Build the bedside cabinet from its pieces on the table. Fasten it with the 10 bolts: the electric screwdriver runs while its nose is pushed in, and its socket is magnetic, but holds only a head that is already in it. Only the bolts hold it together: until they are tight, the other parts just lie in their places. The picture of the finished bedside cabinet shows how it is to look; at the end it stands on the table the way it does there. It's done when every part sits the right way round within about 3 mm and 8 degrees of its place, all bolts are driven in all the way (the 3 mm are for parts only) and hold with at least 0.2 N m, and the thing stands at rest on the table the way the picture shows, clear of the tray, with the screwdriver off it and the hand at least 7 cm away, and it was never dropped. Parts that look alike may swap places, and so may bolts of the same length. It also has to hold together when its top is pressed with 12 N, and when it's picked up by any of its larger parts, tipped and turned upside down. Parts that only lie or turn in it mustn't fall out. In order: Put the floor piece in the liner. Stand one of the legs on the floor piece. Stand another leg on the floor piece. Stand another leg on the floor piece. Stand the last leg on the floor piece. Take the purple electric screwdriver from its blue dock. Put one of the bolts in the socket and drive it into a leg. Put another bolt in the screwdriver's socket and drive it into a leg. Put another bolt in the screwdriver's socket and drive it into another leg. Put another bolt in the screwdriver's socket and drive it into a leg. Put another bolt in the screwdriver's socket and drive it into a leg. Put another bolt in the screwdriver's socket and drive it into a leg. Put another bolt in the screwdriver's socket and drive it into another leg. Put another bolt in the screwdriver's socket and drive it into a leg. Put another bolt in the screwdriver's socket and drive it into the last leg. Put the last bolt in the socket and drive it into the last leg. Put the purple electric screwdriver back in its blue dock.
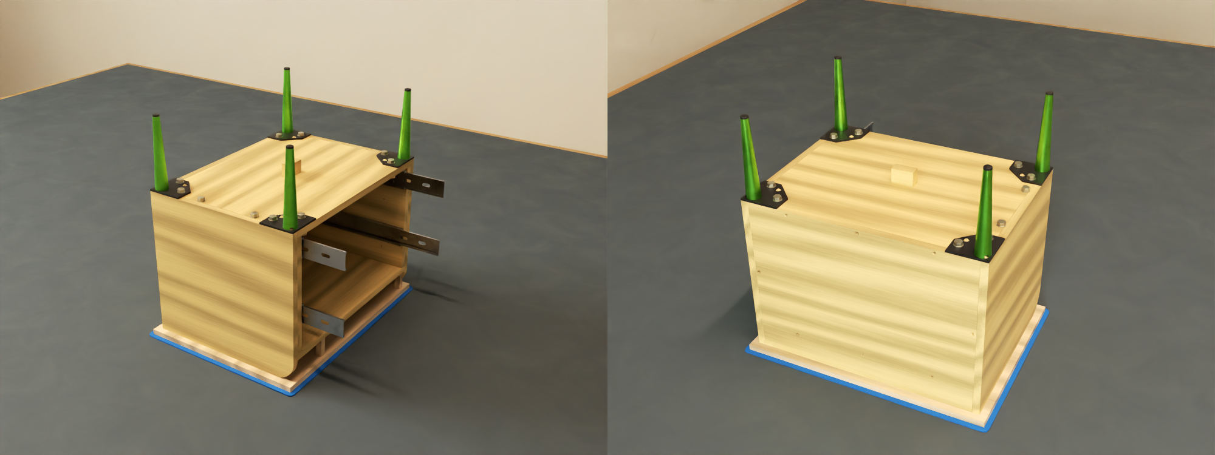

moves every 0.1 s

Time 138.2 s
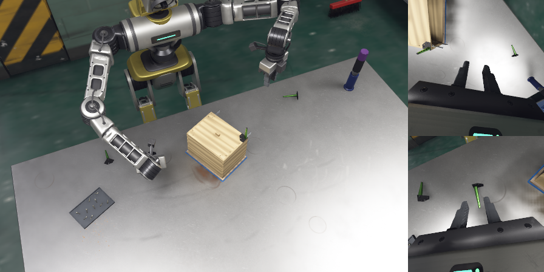C556 R446828448486576563598501521034e402764458 L562771499501600500568500574030e582735565

hold
hold
hold
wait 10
R500501500
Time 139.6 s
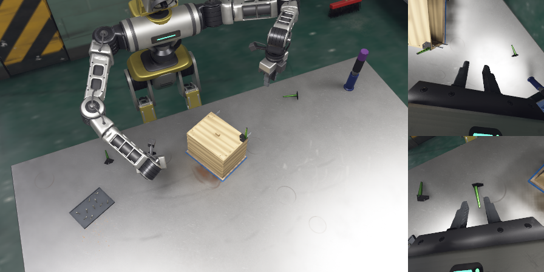C556 R446829448486577563598501521034e402764458 L562771499501600500568500574030e582735565

R500507504
R499515508
R499519510
R499519510500499500500
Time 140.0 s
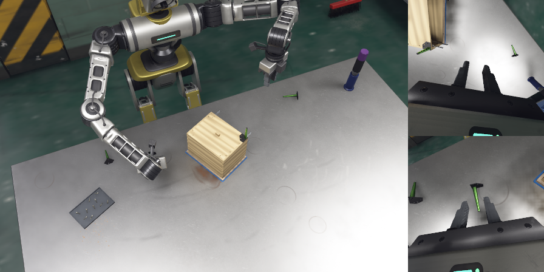C556 R445835451486576563598501521034e401767459 L562771499501600500568500574030e582735565

R499515508
R499511506
R499510506
R499509505
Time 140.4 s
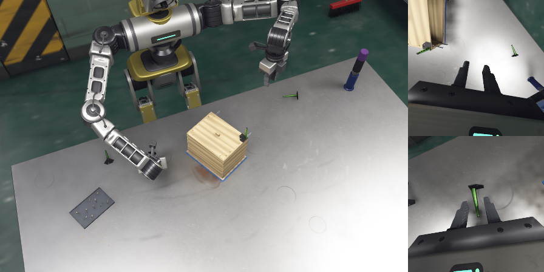C556 R445840454485576563598501522034e401770460 L562771499501600500568500574030e582735565

R499505503
hold
hold
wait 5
R500500500500500500466
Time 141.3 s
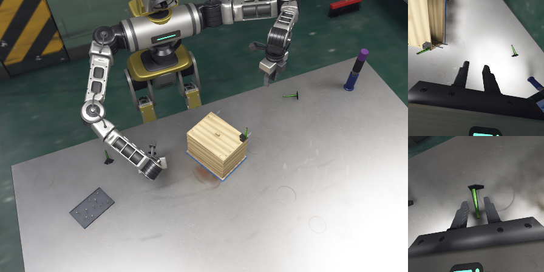C556 R445841455485576563598501522034e400770460 L562771499501600500568500574030e582735565

hold
hold
hold
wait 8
R500492500
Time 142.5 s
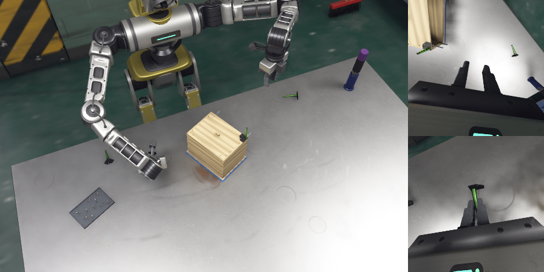C556 R445841455485576563598501522007e400770460 L562771499501600500568500574030e582735565

R500481500
R504472499498500498500
R508467497495499496500
R514463496491497495500
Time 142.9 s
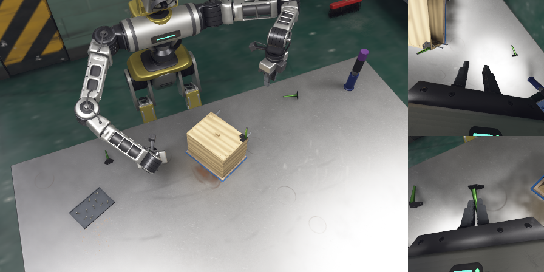C556 R446832454487578561597499522007e396764459 L562771499501600500568500574030e582735565

R519461496487496493500e493473496
R522461495486495492500
R522463493486495492500
R524467492486495491500
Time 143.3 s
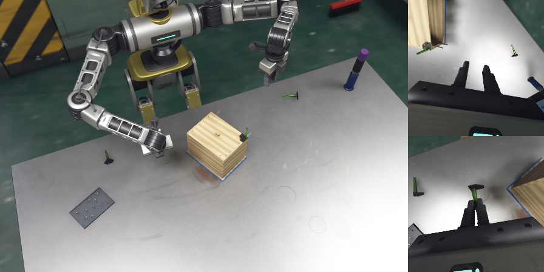C556 R456813451493591540595494531007e394753458 L562771499501600500568500574030e582735565

R525470493486495491500
R526473493486496492500
R528475493485496491500
R528478493485495491500
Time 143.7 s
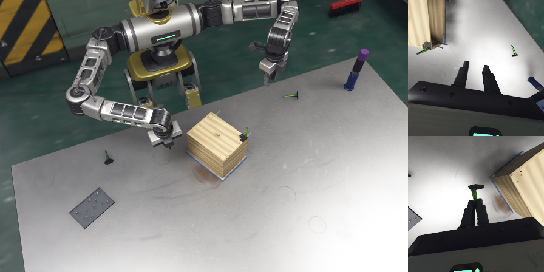C556 R467801448504598519591489539007e396746457 L562771499501600500568500574030e582735565

R528480493485495491500
R528483493486495491500
R528486493486495492500
R529488493485495492500e510490500
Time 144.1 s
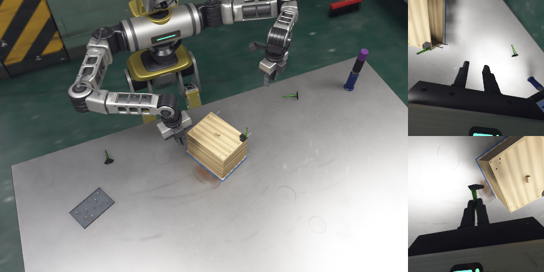C556 R480793445516599497586487549007e400742457 L562771499501600500568500574030e582735565

R529490493485495491500
R528492493485496491500
R528494493485496491500
R528495493485495491500
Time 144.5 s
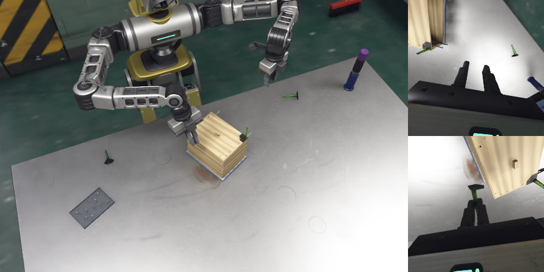C556 R491789442528594479582489557007e404740457 L562771499501600500568500574030e582735565

R528497494485495491500
R527499494485495491500
R526500494486495491500
R525501494486495491500
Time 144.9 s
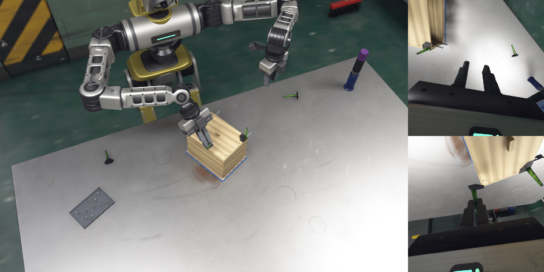C556 R505788439544580459575493566007e409742457 L562771499501600500568500574030e582735565

R524502495485495492500
R523505496485496492500
R521508496486496491500
R515515498490496494500
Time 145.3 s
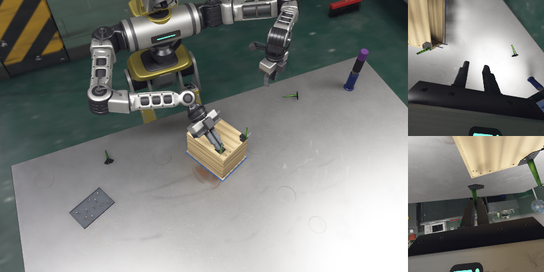C556 R514790437555566448570499571007e413747457 L562771499501600500568500574030e582735565

R507520499495498497500
R502517499
R500509499
R500504499500500500500
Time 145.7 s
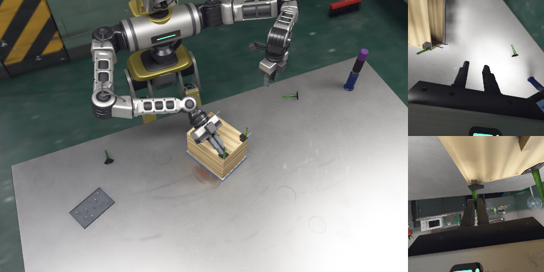C556 R517797436559559445568501573007e414752457 L562771499501600500568500574030e582735565

hold
hold
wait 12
R500501500
R499503500
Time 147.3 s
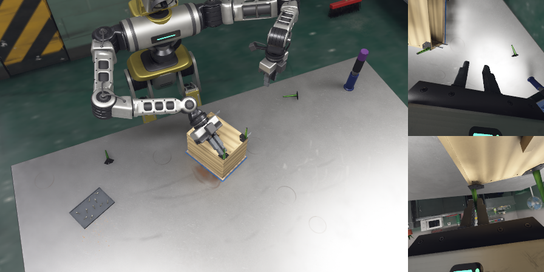C556 R517798436559559445568501573007e414752457 L562771499501600500568500574030e582735565

R499505500
R499504500
R500503500
R500503501501500501500
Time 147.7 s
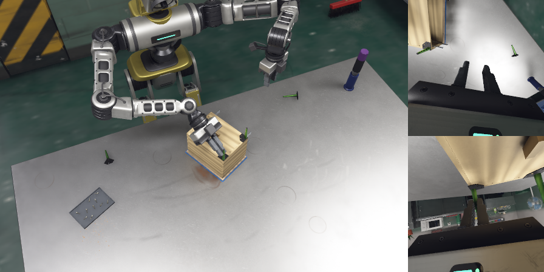C556 R517799436559559445568501573007e414753457 L562771499501600500568500574030e582735565

R500503501
R500502500
R500502500500500500500
hold
hold
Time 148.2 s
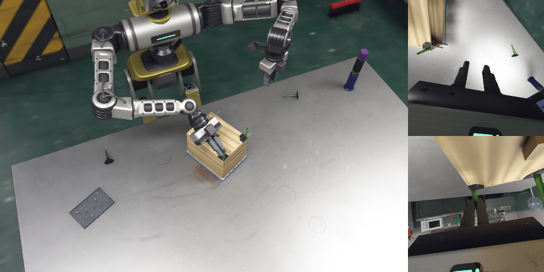C556 R517800436559559445568501573007e414754457 L562771499501600500568500574030e582735565

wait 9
R500501500
R500499500
R500498500
hold
hold
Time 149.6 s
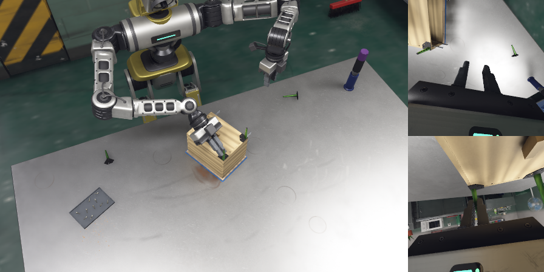C556 R517799436558560445568501573007e414753457 L562771499501600500568500574030e582735565

R500500500
R500502500
hold
R500502500
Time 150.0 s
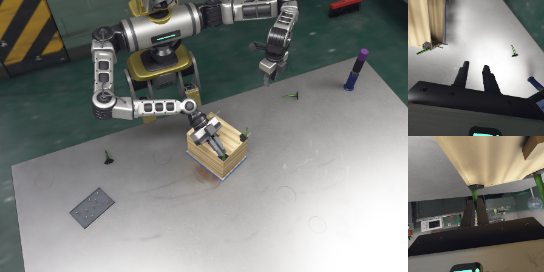C556 R517800436559560445568501573007e414753457 L562771499501600500568500574030e582735565

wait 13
R500500500
R500499500
R500498500
hold
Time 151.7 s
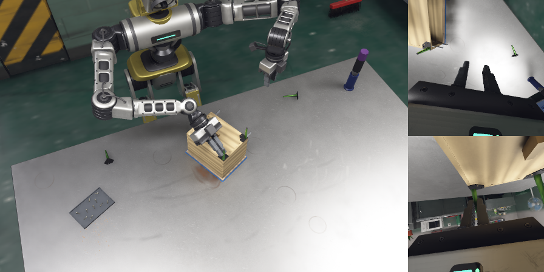C556 R517799436558560445568501573007e414753457 L562772499501600500568500574030e582735565

hold
R500500500
R500501500
R500503500
hold
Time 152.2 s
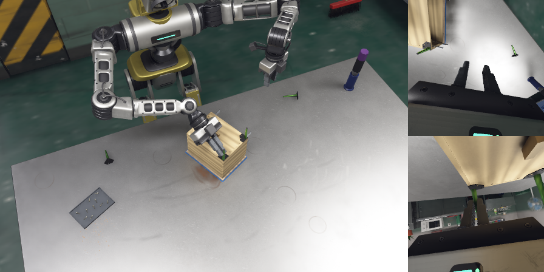C556 R517800436558560445568501573007e414753457 L562771499501600500568500574030e582735565

hold
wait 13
R500499500
R500498500
R500497500
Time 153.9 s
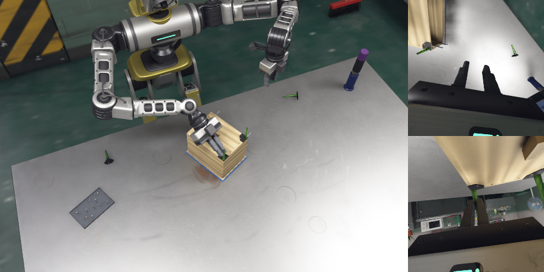C556 R517800436558560445568501573007e414753457 L562772499501600500568500574030e582735565

hold
R500500500
R500502499
R500502500
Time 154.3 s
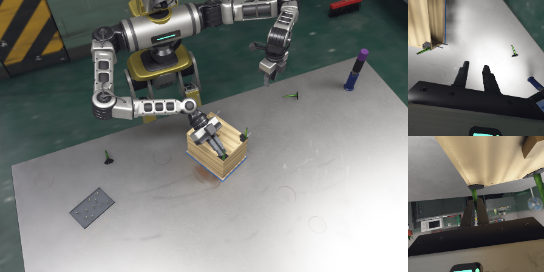C556 R517799436558560445568501573007e414753457 L562771499501600500568500574030e582735565

R500502500
hold
R500501500
hold
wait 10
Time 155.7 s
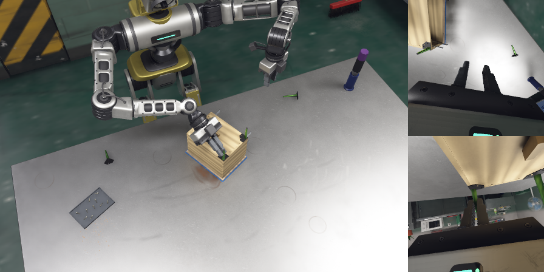C556 R517800436559560445568501573007e414753457 L562771499501600500568500574030e582735565

R500501500500500500519
hold
hold
hold
R499498501
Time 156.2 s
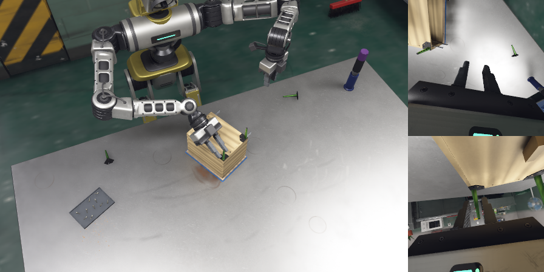C556 R517800436559560445568501573026e414754457 L562771499501600500568500574030e582735565

R495494504
R491489508
R489487511
R488486511
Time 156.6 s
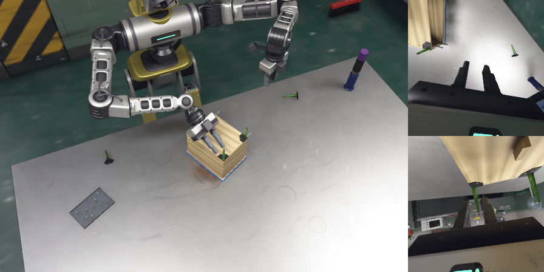C556 R514796439559559445568501573026e411751457 L562771499501600500568500574030e582735565

R488487510
R490489509
R494492506
R497496503
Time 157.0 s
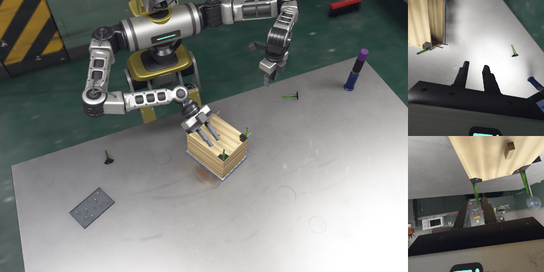C556 R510791443559559445568501573026e407749457 L562771499501600500568500574030e582735565

R499498501
hold
R500500500
hold
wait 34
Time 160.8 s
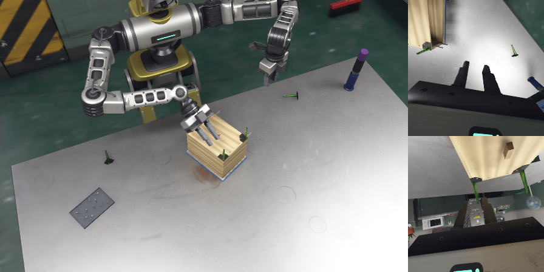C556 R509790443559560445568501573026e407748457 L562771499501600500568500574030e582735565

R494502497504502497500
R488504494508505492500
R484505493511507489500
R483505493512507489500
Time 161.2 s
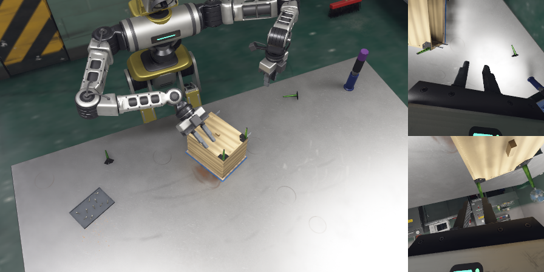C556 R505792441561559447572486568026e400752457 L562771499501600500568500574030e582735565

R482506492512507489500
R482506492511508489508
R481506492511508489500
R481505491512508489500
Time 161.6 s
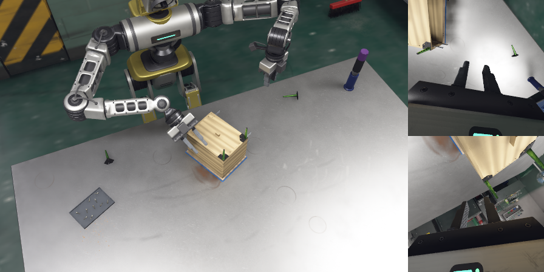C556 R497794439565558450575465556034e389758459 L562771499501600500568500574030e582735565

R481505491512508489500
R481505490512507489500
R480506490512508490500
R479507490512508490500
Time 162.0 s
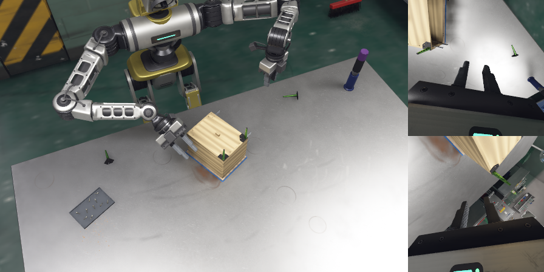C556 R487797434568555453572441536034e378762464 L562771499501600500568500574030e582735565

R480507491512508490500
R479506490512508490500
R479506490513508490500
R479507490513509491500
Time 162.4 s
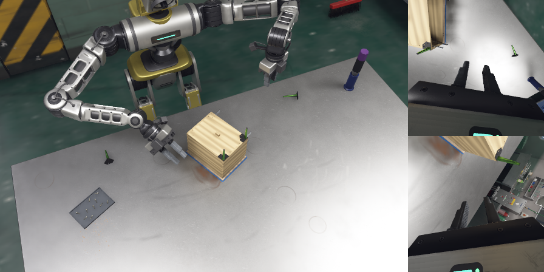C556 R478800430571553454565425514034e368764469 L562771499501600500568500574030e582735565

R479506490512509491500e484498509
R479505490512509491500
R479505490512509491500
R478507490513508490500
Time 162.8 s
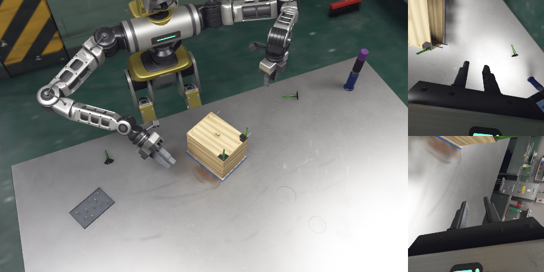C556 R469802425572552454554416491034e361764473 L562771499501600500568500574030e582736565

R478507489513509490500
R478506489512509491500
R478506490512509492500
R478507489512509492500
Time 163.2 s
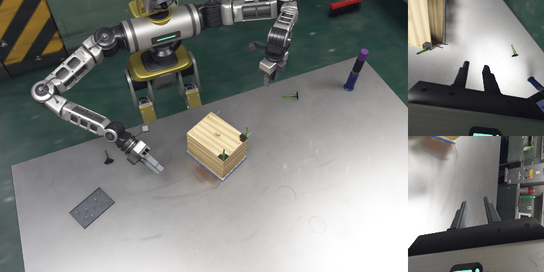C556 R459805421573550454539414468034e355763478 L562771499501600500568500574030e582736565

R478507489512509491500
R478507489513509491500
R479507489513510491500
R479506489512510492500
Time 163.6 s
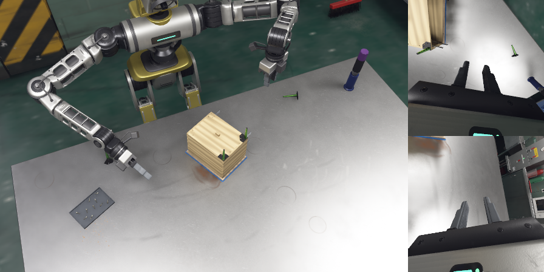C556 R449808416573549453520418446034e352761481 L562771499501600500568500574030e582736565

R478506489511510492500
R478506490511510491500
R478507490512510491500
R478506490512510491500
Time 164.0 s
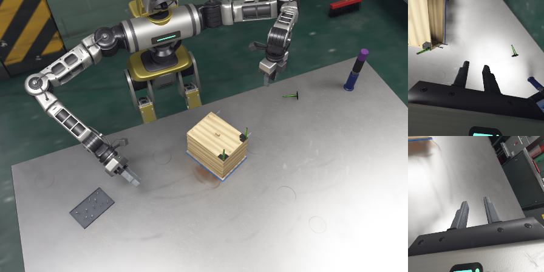C556 R439811411572548450500428431034e349760484 L562771499501600500568500574030e582736565

R479506490512510491500
R478507489512510492500
R479507489512510492500
R480506490512511491500
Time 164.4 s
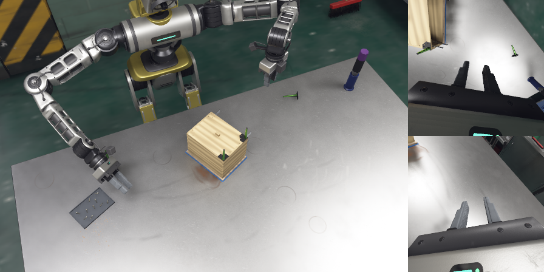C556 R430814407571548448480443420034e347762487 L562771499501600500568500574030e582736565

R480506490511511491500
R479506490511511492500
R479507490511511492500
R480506491511512491500
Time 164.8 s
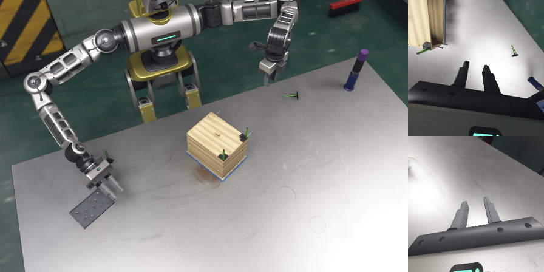C556 R420817402568548444459461417034e346763489 L562771499501600500568500574030e582736565

R481506491511512492500
R481505491510512492500
R481505491510512492500
R481506491510512492500
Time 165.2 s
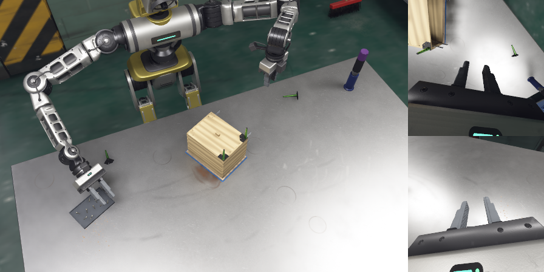C556 R412819399563549440440481422034e346763489 L562771499501600500568500574030e582736565

R482506491510512492500
R483506492509511492500
R487504494506508494500
R494502497504504497500
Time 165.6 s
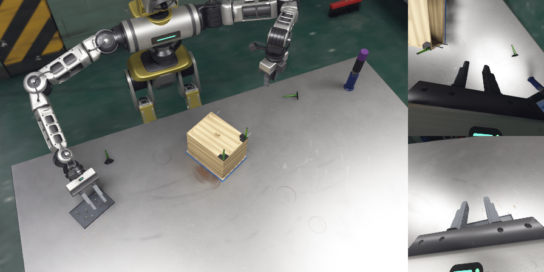C556 R405822395559550436427498431034e346764490 L562771499501600500568500574030e582736565

R498500499
R500500500500501500500
hold
hold
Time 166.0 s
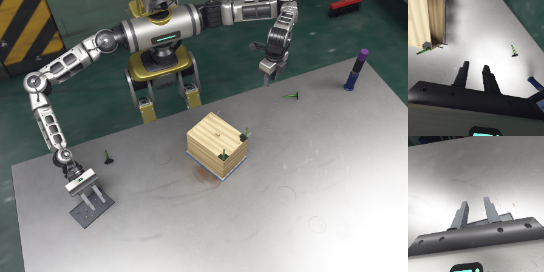C556 R404822395558550436426500433034e346763489 L562771499501600500568500574030e582736565

hold
hold
R497500500 L499500499 B499500495
R492500502500501500500 L497500496500501500500 B499500487
R486500504500502500500 L494500491500503500500 B498500479
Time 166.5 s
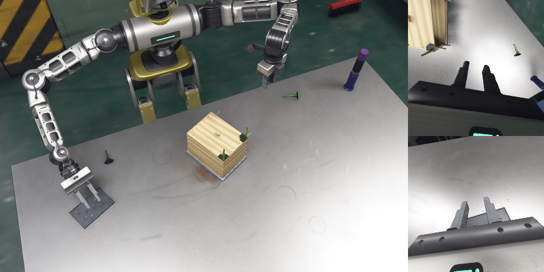C556 R397822397556550434424500436034e344763492 L559771495501600500571500571030e582736562

R483500506500503500500 L493500488500503500500 B497500471
R480500507500503500500 L492500488500503500500 B497500464
R480500508500503500500 L491500489500503500500 B496500457
R482501508500503500500 L490500489500503500500 B495500450
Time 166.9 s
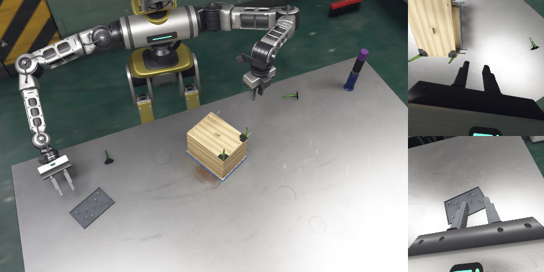C556 R369822411544551426414500449034e334760511 L546772479500600500581500558030e579734544

R483500509500503500500 L490500490500504500500e495494489 B495500443
R484500509500503500500 L491500490500504500500 B495501437
R486501509500502502500 L491500491 B494501433
R489503511499498507500 L492500494500502500500 B493500429
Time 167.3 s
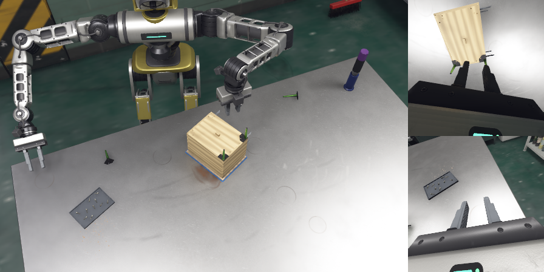C556 R334822438524551418405497470034e324757541 L522772462500600500593500536030e569732518

R491495505498498505500 L492499496 B493500425
R493474491494500502500 L493500496499502500500 B493501422
R494475492 L495501497 B493501421
R497494502500500502500 L497500499500501500500 B493500420
